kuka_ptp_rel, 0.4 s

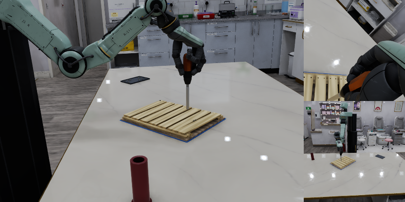R joints -52 37 92 12 -96 -18, 436 563 199, -1 -4 -100, 26 96 -4, 19, tips 18 37 148, 30 73 149, 6 76 149, -14 51 67. Torso joints 599. Base. Camera 1287 -96 445, -82 48 -32, 52 85 -5

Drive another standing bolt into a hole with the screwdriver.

PTP_REL {A1 4.43, A2 3.35, A3 -7.92, A4 2.32, A5 3.61, A6 -4.57}
GRIP(3.2)
